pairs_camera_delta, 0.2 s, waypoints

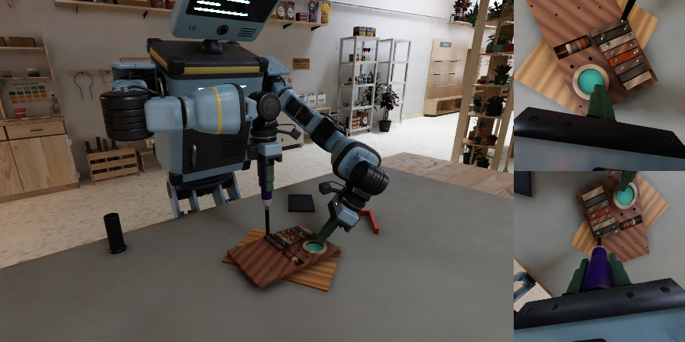R 25 36 780, 4 95 31, 38 27 -88, 35. L 176 184 790, -50 80 33, 12 -31 94, 0. Base. Camera 472, -3 -95 -31

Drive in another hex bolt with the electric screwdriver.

R: position x=+1 y=+1 z=+0 rotation rx=+0.1 ry=+0.0 rz=+0.1 grip=-14 | L: position x=+0 y=+8 z=+5 rotation rx=+0.4 ry=+0.1 rz=-0.4 grip=+1 | base forward=+0 left=+0 turn_left=+0.0
